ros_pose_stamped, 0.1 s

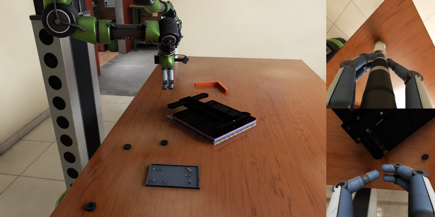R 333 -41 126, 2 -5 -100, 34 -94 5, 5, tips 0 -11 129, 12 11 130, -12 11 130. L 169 783 131, -1 0 -100, 65 76 -1, 20, tips 0 19 145, 12 -16 146, -12 -19 146. Base. Camera 600 -1011 511, -25 87 -42, 96 27 -2
right_pose: {position: {x: 0.3334, y: -0.0408, z: 0.1263}, orientation: {x: 0.985, y: 0.173, z: 0.005, w: 0.024}}
right_gripper: {position: 0.0047}
right_thumb: {thumb_x: 0.0000, thumb_y: -0.0111, thumb_z: 0.1287}
right_index: {index_x: 0.0115, index_y: 0.0106, index_z: 0.1301}
right_middle: {middle_x: -0.0115, middle_y: 0.0107, middle_z: 0.1301}
left_pose: {position: {x: 0.1686, y: 0.7835, z: 0.1311}, orientation: {x: -0.345, y: -0.939, z: 0.001, w: 0.005}}
left_gripper: {position: 0.0198}
left_thumb: {thumb_x: 0.0000, thumb_y: 0.0190, thumb_z: 0.1447}
left_index: {index_x: 0.0115, index_y: -0.0165, index_z: 0.1458}
left_middle: {middle_x: -0.0115, middle_y: -0.0193, middle_z: 0.1456}
base: {forward: 0.0000, left: 0.0000, turn_left: 0.000}

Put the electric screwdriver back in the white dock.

right_pose: {position: {x: 0.3333, y: -0.0407, z: 0.1263}, orientation: {x: 0.985, y: 0.173, z: 0.005, w: 0.024}}
right_gripper: {position: 0.0048}
right_thumb: {thumb_x: 0.0000, thumb_y: -0.0113, thumb_z: 0.1283}
right_index: {index_x: 0.0115, index_y: 0.0103, index_z: 0.1299}
right_middle: {middle_x: -0.0115, middle_y: 0.0104, middle_z: 0.1299}
left_pose: {position: {x: 0.1686, y: 0.7836, z: 0.1317}, orientation: {x: -0.344, y: -0.939, z: 0.001, w: 0.005}}
left_gripper: {position: 0.0047}
left_thumb: {thumb_x: 0.0000, thumb_y: -0.0120, thumb_z: 0.1286}
left_index: {index_x: 0.0115, index_y: 0.0043, index_z: 0.1369}
left_middle: {middle_x: -0.0115, middle_y: 0.0077, middle_z: 0.1326}
base: {forward: 0.0000, left: -0.0001, turn_left: 0.000}
